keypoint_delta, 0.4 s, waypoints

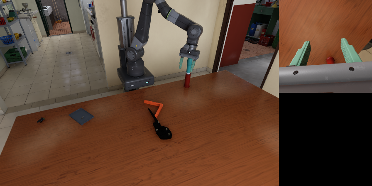R 276 464 978, -14 99 -8, -85 -8 52, 62. Base. Camera 703, -2 55 84, 100 4 0

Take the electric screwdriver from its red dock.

R539463618535499539515507491 B500500500
